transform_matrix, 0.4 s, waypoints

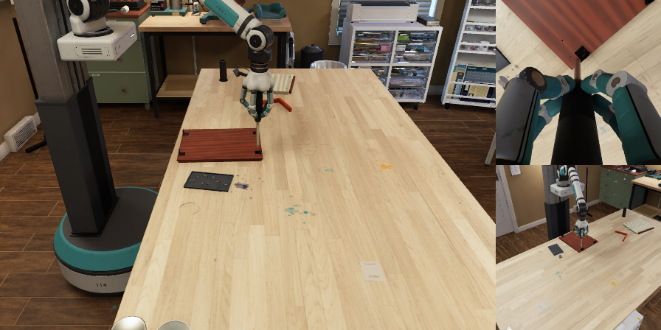R 689 -267 938, -2 2 -100, 100 -5 -2, 25, tips 0 -20 146, 17 -5 146, 12 16 146, -13 18 146, -21 -7 146. Base. Camera 683 -1569 1505, -2 86 -52, 100 2 0
matrix: 0.046 0.999 -0.022 0.689 0.999 -0.046 0.018 -0.267 0.017 -0.023 -1.000 0.938; gripper: 0.025; thumb: 0.000 -0.020 0.146; index: 0.017 -0.005 0.146; middle: 0.012 0.016 0.146; ring: -0.013 0.018 0.146; little: -0.021 -0.007 0.146
base: 0.000 0.000 0.000

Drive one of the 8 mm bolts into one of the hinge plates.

matrix: 0.047 0.999 -0.020 0.691 0.999 -0.047 0.016 -0.265 0.015 -0.021 -1.000 0.930; gripper: 0.010; thumb: -0.002 0.006 0.130; index: -0.016 0.007 0.119; middle: -0.008 -0.011 0.122; ring: 0.007 -0.015 0.116; little: 0.013 0.008 0.119
base: -0.001 0.001 0.000
